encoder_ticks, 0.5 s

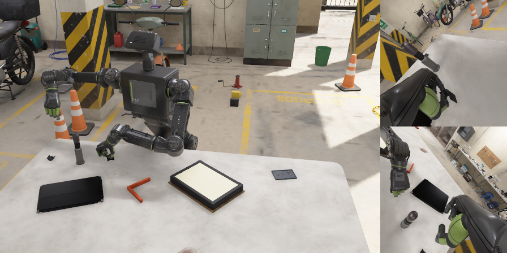R joints 46 84 -26 116 101 -73 -9, 402 -334 286, 0 1 -100, 77 64 0, 17, tips 17 24 106, 17 70 108, 6 44 74, -10 40 66, -21 39 59. L joints 51 15 -74 105 61 -65 -12, 336 -106 59, 0 0 -100, 2 100 0, 0, tips 18 -39 106, 19 -52 107, 6 -45 63, -10 -43 56, -22 -41 51. Torso joints 399. Base. Camera 1664 1019 1147, -80 -38 -47, -42 91 -1
2570,3002,1756,3372,3195,1213,1948,17,17,24,106,17,70,108,6,44,74,-10,40,66,-21,39,59,2625,2220,1209,3237,2744,1304,1910,0,18,-39,106,19,-52,107,6,-45,63,-10,-43,56,-22,-41,51,399,0,0,2048

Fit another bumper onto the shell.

2569,3002,1756,3370,3197,1213,1946,17,17,24,106,17,70,108,6,44,74,-10,40,66,-21,39,58,2544,2440,1290,3408,2643,1337,2084,0,18,-43,104,20,-48,105,6,-45,63,-10,-44,56,-21,-41,51,399,0,0,2048
